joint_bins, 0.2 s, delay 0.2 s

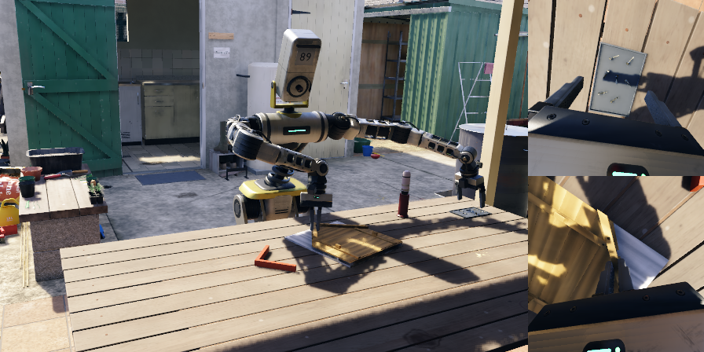R joints 92 18 -111 114 -110 79 128, 373 -51 57, 22 -12 -97, -47 -88 0, 9. L joints 45 82 -58 51 -100 69 63, 322 739 57, -1 26 -97, 100 3 0, 109. Torso joints 363. Base. Camera 1786 -891 666, -88 40 -25, 41 91 3

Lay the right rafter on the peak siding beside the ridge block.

128 127 128 128 127 129 128 0 128 128 128 128 128 128 128 253 128 128 128 128
